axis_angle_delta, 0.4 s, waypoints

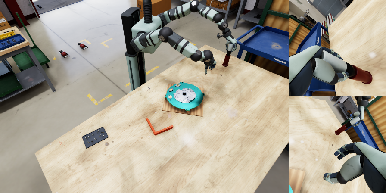R 598 -175 178, 2 0 -100, 28 96 1, 49, tips 13 8 104, 20 71 105, 5 70 105, -8 34 55. L 687 187 152, 2 -5 -100, -99 12 -3, 27, tips 13 -19 104, 21 -59 105, 6 -59 105, -8 -34 50. Base. Camera 706 -1239 983, -36 59 -72, 89 46 -7

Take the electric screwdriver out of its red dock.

right position: 0.1 0.0 -0.1; rotation: -0.78 0.59 0.22 0.1; gripper: 5.0; thumb: 0.0 0.0 0.0; index: 0.0 0.0 0.0; middle: 0.0 0.0 0.0; ring: 0.0 0.0 0.0
left position: 0.1 0.0 1.8; rotation: -0.07 0.99 -0.11 0.4; gripper: 1.3; thumb: 0.3 -2.9 -1.1; index: -0.2 1.1 -0.3; middle: -0.1 1.6 -0.6; ring: 0.0 -0.1 -0.1
base: 0.0 0.0 0.0
